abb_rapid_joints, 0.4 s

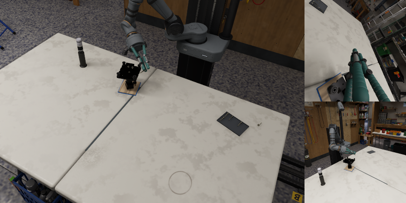R joints 46 10 31 133 44 86 83, 498 -131 193, 59 71 -39, 28 27 92, 14. Torso joints 678. Base. Camera 1534 391 1098, -64 -29 -71, -45 89 4
MoveAbsJ [46.1,9.8,31.0,133.4,43.9,85.9,83.3], vmax, fine, tool0;
g_MoveTo 13.9;
Set_torso [677.8];
Set_base [0.0,0.0,0.0];

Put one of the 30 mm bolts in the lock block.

MoveAbsJ [51.4,9.6,37.0,127.5,36.6,93.4,95.7], vmax, fine, tool0;
g_MoveTo 0.0;
